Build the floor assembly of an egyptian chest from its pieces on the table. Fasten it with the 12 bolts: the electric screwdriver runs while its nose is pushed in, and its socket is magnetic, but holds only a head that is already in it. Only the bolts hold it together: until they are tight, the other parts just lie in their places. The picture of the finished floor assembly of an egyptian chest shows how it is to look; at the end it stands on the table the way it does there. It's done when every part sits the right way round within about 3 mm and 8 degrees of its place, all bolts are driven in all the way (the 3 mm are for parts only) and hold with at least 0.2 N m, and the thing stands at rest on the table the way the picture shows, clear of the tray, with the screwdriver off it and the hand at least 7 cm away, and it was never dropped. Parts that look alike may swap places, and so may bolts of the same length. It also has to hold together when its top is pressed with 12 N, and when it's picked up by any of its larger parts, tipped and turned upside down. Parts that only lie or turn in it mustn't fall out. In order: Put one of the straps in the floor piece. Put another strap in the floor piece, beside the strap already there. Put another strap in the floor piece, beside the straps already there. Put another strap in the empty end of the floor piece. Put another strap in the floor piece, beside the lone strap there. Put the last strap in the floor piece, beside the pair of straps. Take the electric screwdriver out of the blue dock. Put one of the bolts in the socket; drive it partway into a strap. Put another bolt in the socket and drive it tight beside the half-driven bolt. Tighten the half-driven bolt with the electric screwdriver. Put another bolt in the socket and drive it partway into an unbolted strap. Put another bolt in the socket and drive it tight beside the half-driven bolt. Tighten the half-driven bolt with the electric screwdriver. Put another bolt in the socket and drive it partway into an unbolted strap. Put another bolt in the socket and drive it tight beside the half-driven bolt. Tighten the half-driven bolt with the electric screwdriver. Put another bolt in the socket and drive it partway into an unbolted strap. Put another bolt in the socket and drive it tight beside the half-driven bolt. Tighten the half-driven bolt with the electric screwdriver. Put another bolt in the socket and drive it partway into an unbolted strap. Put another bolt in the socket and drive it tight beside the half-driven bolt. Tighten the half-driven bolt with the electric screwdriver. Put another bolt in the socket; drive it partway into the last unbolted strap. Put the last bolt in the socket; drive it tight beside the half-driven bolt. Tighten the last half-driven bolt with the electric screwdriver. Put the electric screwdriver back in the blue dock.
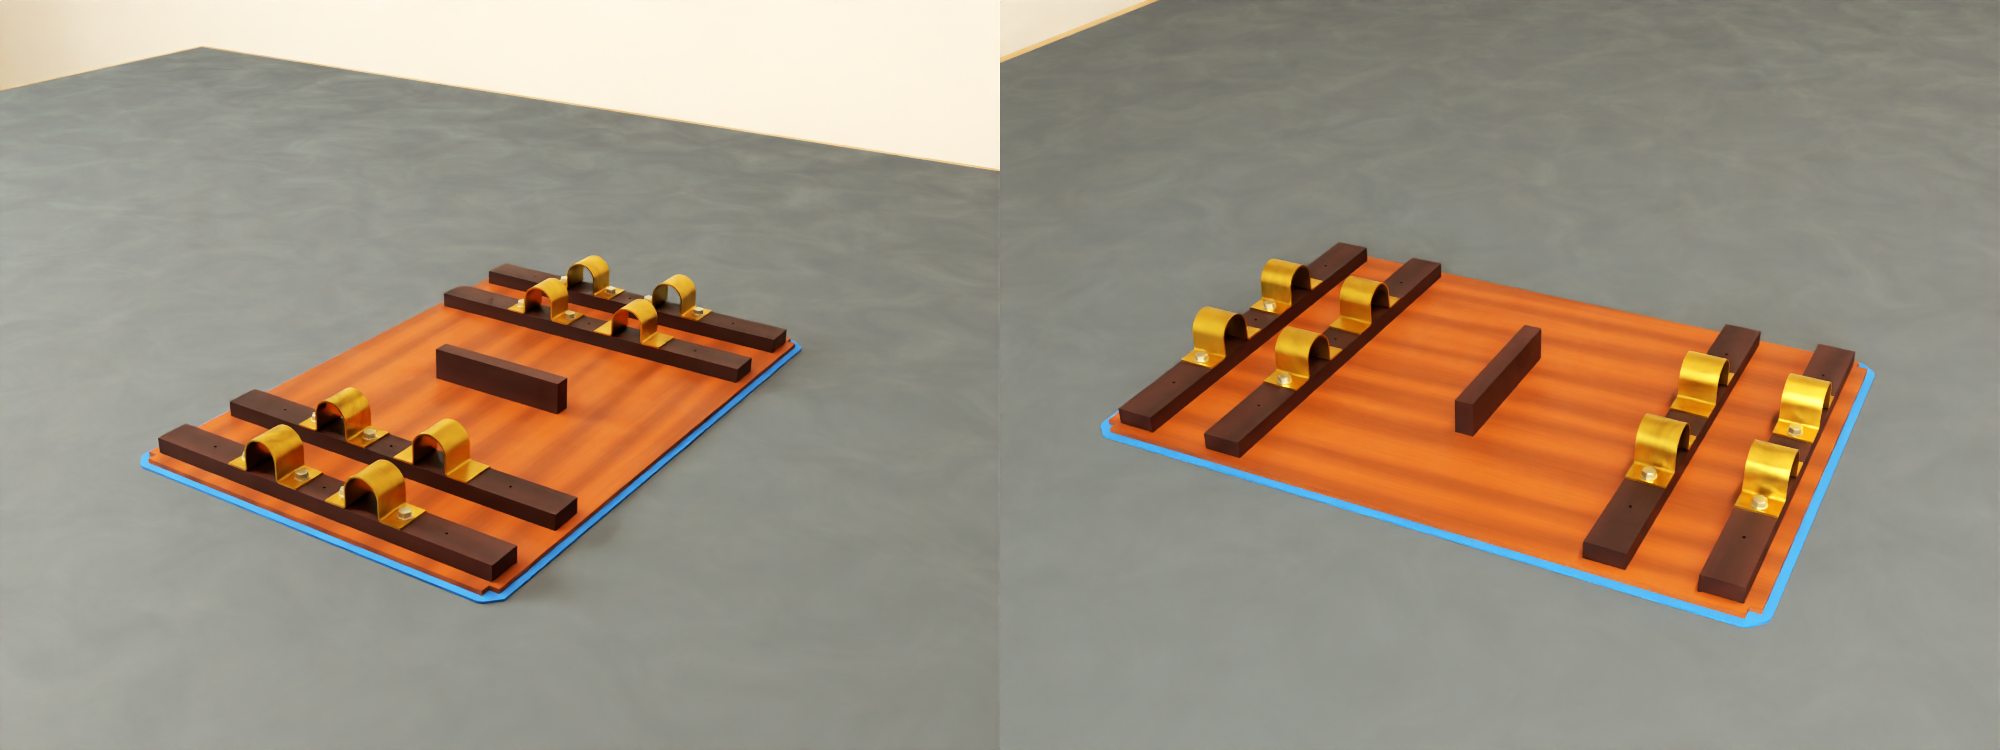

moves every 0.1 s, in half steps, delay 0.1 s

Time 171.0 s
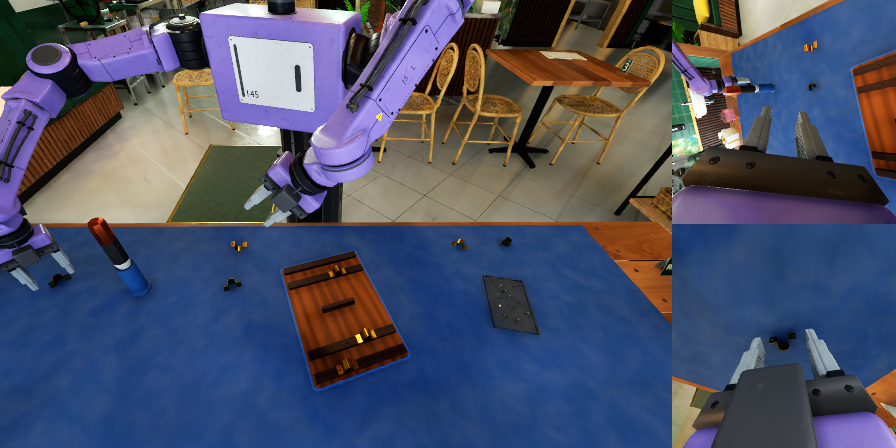C543 R335655364500600500431501427060e344560439 L465595358432571520568571481036e548499391

R501530504500492500500
R500522500
R500514500
hold
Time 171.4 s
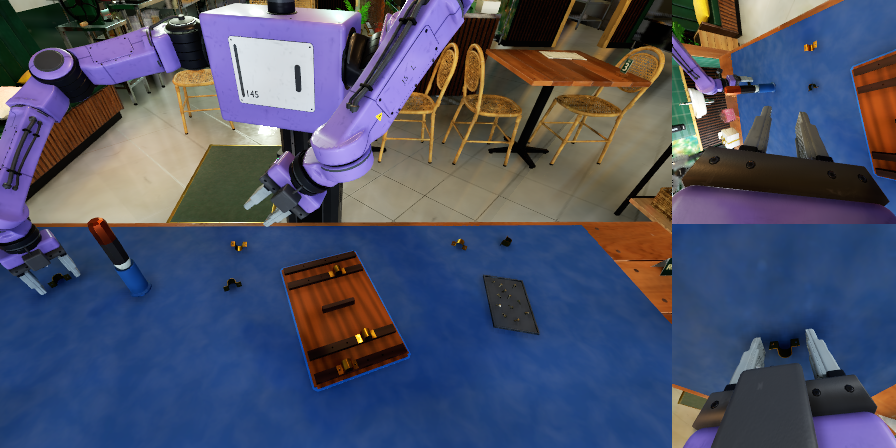C543 R335659365501600500434501425060e345562438 L465595358432571520568571481036e548499391

hold
hold
R500498500500500500460
R500498500500500500460
R500500500500500500460
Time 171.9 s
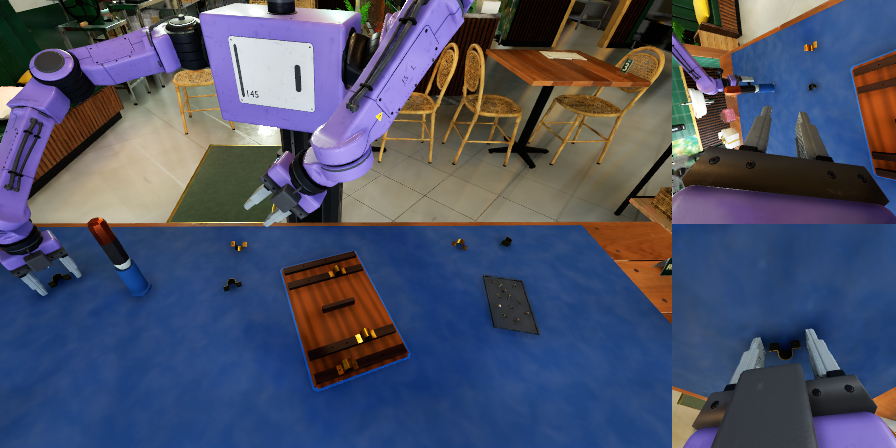C543 R335659365501600500434501425041e345562437 L465595358432571520568571481036e548499391

R500500500500500500490
R500500500500500500490
R500500500500500500490
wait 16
R500490500 L491510503
R500476500 L479524507
R503460500500502500500 L463540511
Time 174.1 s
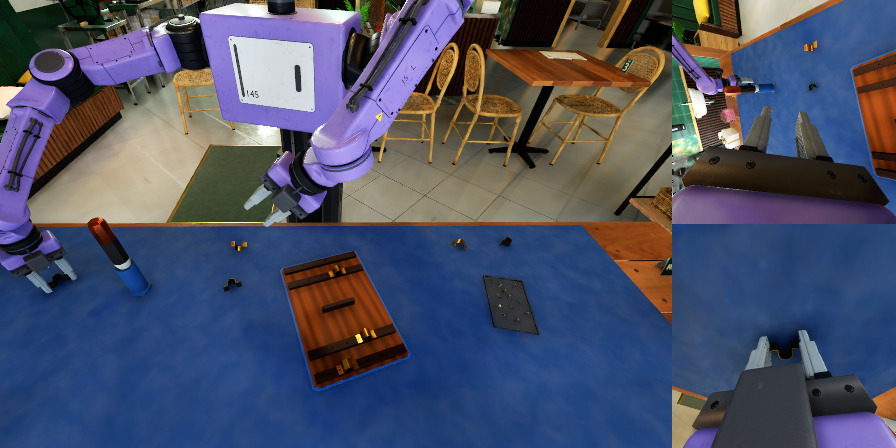C543 R335659365500600500434500425041e345561438 L464595358432571520568571481036e547500390

R507448504500504497500 L453552512
R521446513500516494500e483476534 L450552512
R539448523499528490500 L453548512e465530464
R563456539499544487500 L457542514
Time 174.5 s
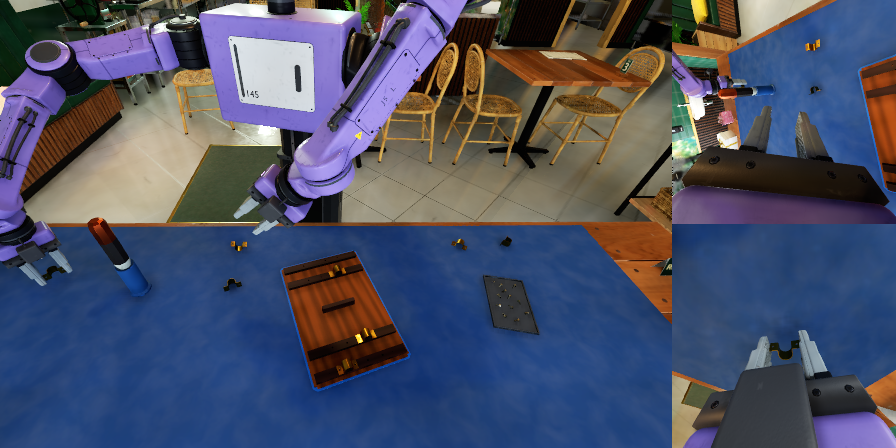C543 R337651366502600500430501429041e342557443 L456604360432571520568571481036e542505383

R584462552499558482500 L463536514
R600470562502570479500 L472530511
R607474563503574475500 L479522507
R610474563506576475500e487496569 L487516504
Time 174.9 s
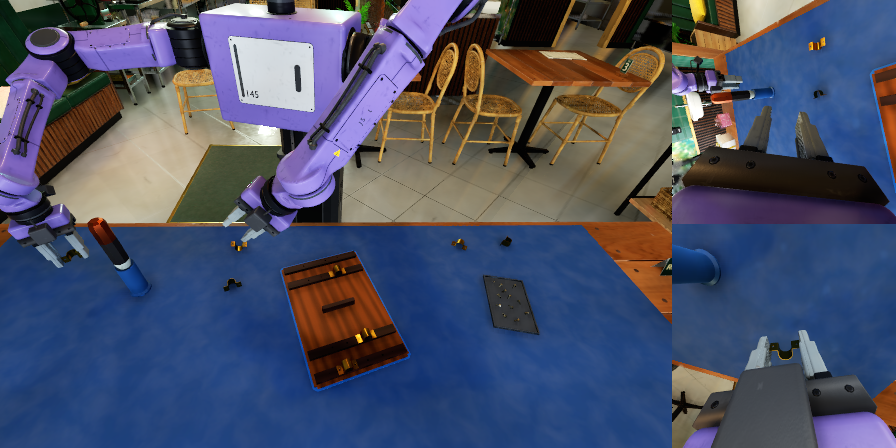C543 R350644374511599496411508456041e338553454 L450610362432571520568570481036e538509379

R610472563509576472500
R611472562512576472500 L497502500
R610474560513574470500
R611476553514574472500
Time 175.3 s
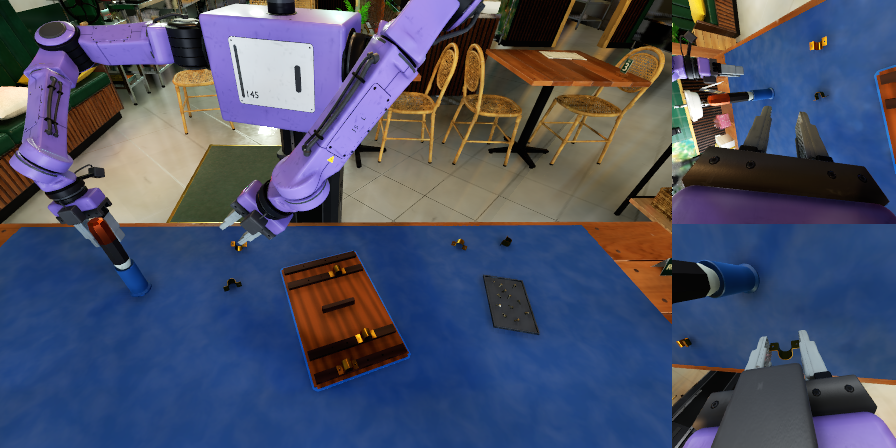C543 R369640385524597493403524499041e336552465 L449611362432571520568571481036e537510379

R609476545516572470500
R609474528520572469500
R607474509523572469500
R606476488524570468500
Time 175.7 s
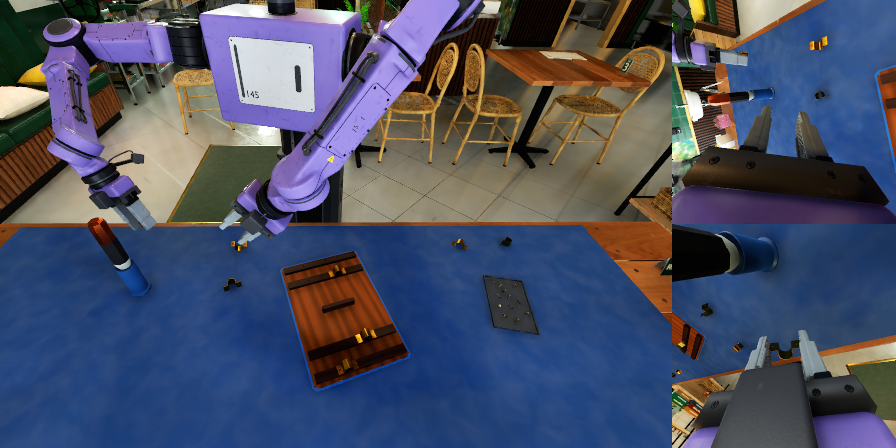C543 R387635393536593489417537542041e336552469 L449611362432571520568571481036e537510379

R605478470526568469500e503498449
R606474454527568468500
R607472443530568468500
R608470436531566466500e516492411
